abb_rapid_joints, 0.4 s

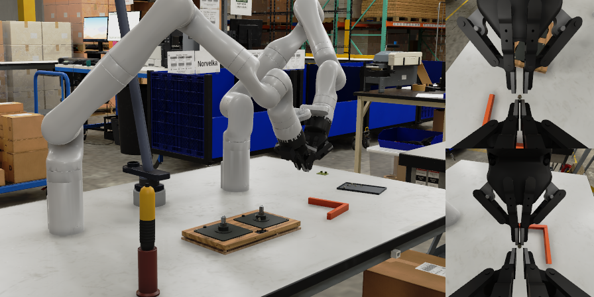R joints 45 45 5 84 -60 47 -76, 407 236 918, -17 65 -74, 97 26 0, 11. L joints -70 42 -66 127 4 31 83, 393 286 908, 15 -57 -81, -97 -26 0, 2. Camera 1469 -1156 1275, -69 70 -18, 71 71 1
T_ROB_R: MoveAbsJ [44.9,44.8,4.5,84.0,-60.2,47.2,-75.9], vmax, fine, tool0;
T_ROB_R: g_MoveTo 11.1;
T_ROB_L: MoveAbsJ [-69.9,42.4,-66.5,126.8,4.4,30.7,82.6], vmax, fine, tool0;
T_ROB_L: g_MoveTo 2.1;

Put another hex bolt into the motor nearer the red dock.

T_ROB_R: MoveAbsJ [45.3,45.5,4.3,83.5,-60.5,46.7,-76.0], vmax, fine, tool0;
T_ROB_L: g_MoveTo 0.0;
